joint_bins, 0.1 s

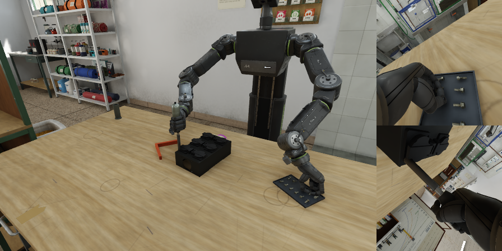R joints 54 29 -68 70 -29 -15 -3, 741 -135 188, 96 -26 -9, 25 96 -14, 0, tips 31 55 85, 16 28 63, 4 26 63, -7 22 60, -18 22 59. L joints 61 33 -91 51 41 -73 134, 599 394 0, 20 1 -98, 8 -100 0, 0, tips 15 -33 89, 16 -46 91, 5 -37 58, -8 -35 52, -18 -34 47. Torso joints 750. Base. Camera 1338 426 577, -72 -55 -42, -59 81 -5

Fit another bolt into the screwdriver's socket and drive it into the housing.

128 128 128 128 128 128 128 0 128 128 128 128 128 128 128 128 128 128 128 128 128 128 128 128 128 128 128 128 128 128 0 128 129 128 128 128 128 128 128 128 128 128 130 128 129 129 128 128 128 128
